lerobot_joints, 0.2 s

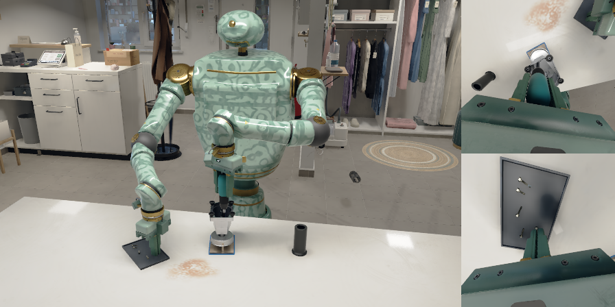R joints 54 18 -53 59 77 -102 -10, 556 -191 15, 0 0 -100, -95 31 0, 2. L joints 78 11 -75 86 115 -124 85, 476 12 203, -1 0 -100, -50 -87 0, 34. Torso joints 342. Base. Camera 1554 244 735, -92 -18 -35, -19 98 0
{"right_j1.pos": 54.2, "right_j2.pos": 17.7, "right_j3.pos": -53.0, "right_j4.pos": 59.2, "right_j5.pos": 77.4, "right_j6.pos": -102.5, "right_j7.pos": -9.9, "right_grip.pos": 2, "left_j1.pos": 78.4, "left_j2.pos": 10.9, "left_j3.pos": -74.7, "left_j4.pos": 86.3, "left_j5.pos": 114.9, "left_j6.pos": -124.4, "left_j7.pos": 85.1, "left_grip.pos": 31, "t1.pos": 342.3, "forward.pos": 0.0, "left.pos": 0.0, "turn_left.pos": 0.0}

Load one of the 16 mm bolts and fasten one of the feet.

{"right_j1.pos": 54.2, "right_j2.pos": 17.6, "right_j3.pos": -53.1, "right_j4.pos": 58.9, "right_j5.pos": 77.2, "right_j6.pos": -102.2, "right_j7.pos": -10.0, "right_grip.pos": 0, "left_j1.pos": 78.4, "left_j2.pos": 11.1, "left_j3.pos": -74.8, "left_j4.pos": 86.7, "left_j5.pos": 114.6, "left_j6.pos": -124.3, "left_j7.pos": 85.3, "left_grip.pos": 22, "t1.pos": 342.2, "forward.pos": 0.0, "left.pos": -0.2, "turn_left.pos": 0.0}
